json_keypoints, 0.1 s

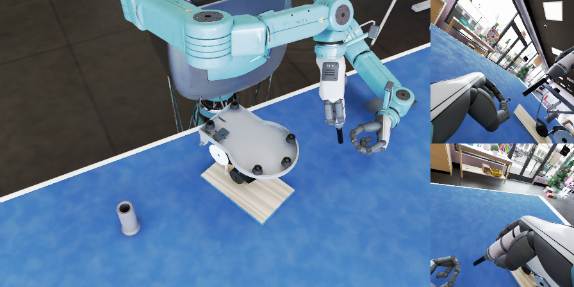R 479 79 260, 8 32 -95, 71 -68 -17, 27, tips 7 28 123, 25 68 125, 6 71 125. L 478 169 86, -23 -97 -12, -97 23 4, 0, tips 19 -40 106, 19 -53 108, 7 -45 63. Base. Camera 963 -477 980, -56 28 -78, 44 90 0
{"right": {"points": [470.0, 41.3, 373.0, 462.5, 95.4, 263.6, 495.8, 63.5, 255.5], "thumb": [7.4, 27.6, 123.5], "index": [24.7, 68.2, 125.1], "middle": [6.4, 70.8, 125.0]}, "left": {"points": [505.2, 285.2, 100.1, 467.8, 171.5, 86.4, 487.3, 167.0, 85.6], "thumb": [18.5, -40.3, 106.1], "index": [19.0, -53.5, 107.6], "middle": [6.8, -44.7, 62.7]}, "base": [0.0, 0.0, 0.000]}

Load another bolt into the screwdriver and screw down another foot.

{"right": {"points": [468.8, 41.0, 374.7, 466.6, 90.1, 264.1, 489.3, 68.3, 258.6], "thumb": [10.9, 43.6, 119.4], "index": [22.8, 60.9, 123.2], "middle": [6.3, 61.7, 122.4]}, "left": {"points": [506.6, 266.4, 100.1, 470.8, 151.8, 91.8, 490.3, 147.5, 90.8], "thumb": [21.1, -54.8, 96.8], "index": [21.9, -39.8, 98.4], "middle": [6.8, -44.7, 62.6]}, "base": [-0.1, 0.0, 0.000]}
